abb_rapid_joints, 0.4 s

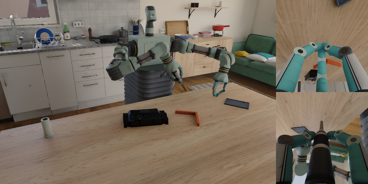R joints 81 32 -63 115 -112 94 68, 438 -4 199, 0 57 -82, -97 20 14, 23, tips 0 -23 145, 18 9 145, -15 7 144. L joints 73 55 -70 102 -119 96 53, 510 251 72, 10 -31 -94, 81 58 -11, 0, tips 0 6 147, 4 -4 146, -5 -3 146. Torso joints 261. Base. Camera 1375 -708 625, -83 38 -41, 42 91 -1
T_ROB_R: MoveAbsJ [80.7,31.8,-63.2,114.6,-112.1,94.2,67.8], vmax, fine, tool0;
T_ROB_R: g_MoveTo 23.4;
T_ROB_R: Set_thumb [0.0,-22.7,145.0];
T_ROB_R: Set_index [17.9,9.0,145.2];
T_ROB_R: Set_middle [-14.7,7.1,143.7];
T_ROB_L: MoveAbsJ [72.8,54.9,-70.3,102.3,-119.0,95.8,52.8], vmax, fine, tool0;
T_ROB_L: g_MoveTo 0.0;
T_ROB_L: Set_thumb [0.0,6.4,147.0];
T_ROB_L: Set_index [4.1,-3.5,146.2];
T_ROB_L: Set_middle [-4.6,-3.1,146.4];
Set_torso [260.9];
Set_base [0.0,0.0,0.0];

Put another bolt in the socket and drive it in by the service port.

T_ROB_R: MoveAbsJ [80.8,31.8,-63.2,114.6,-112.1,94.2,67.8], vmax, fine, tool0;
T_ROB_R: g_MoveTo 8.6;
T_ROB_R: Set_thumb [1.0,0.3,133.0];
T_ROB_R: Set_index [-5.0,-11.0,127.2];
T_ROB_R: Set_middle [-1.6,-3.8,134.7];
T_ROB_L: MoveAbsJ [62.9,51.7,-59.8,112.8,-115.3,93.6,97.8], vmax, fine, tool0;
T_ROB_L: g_MoveTo 15.3;
T_ROB_L: Set_thumb [0.0,-11.2,136.4];
T_ROB_L: Set_index [-15.7,8.4,131.5];
T_ROB_L: Set_middle [15.7,8.9,131.7];
Set_base [0.0,-0.1,0.0];
